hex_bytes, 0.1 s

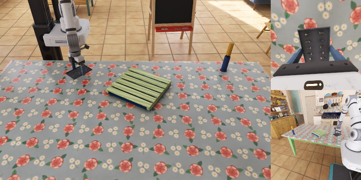R -377 836 1212, -1 100 -1, 74 0 -67, 96. Base. Camera 1672, 0 64 77, 100 0 0

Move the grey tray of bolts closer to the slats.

8D08188157F68078114A9800800800
